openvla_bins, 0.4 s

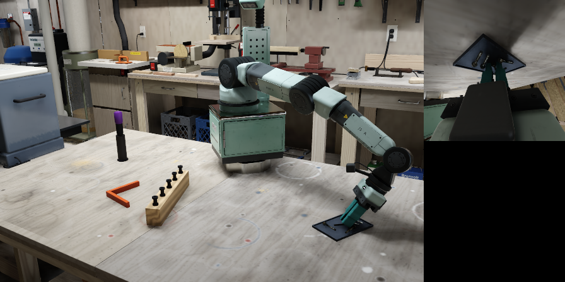R 392 229 1214, -53 79 29, -6 31 -95, 11. Camera 627, -3 -95 -31

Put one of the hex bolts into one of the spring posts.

116 104 120 126 143 116 1
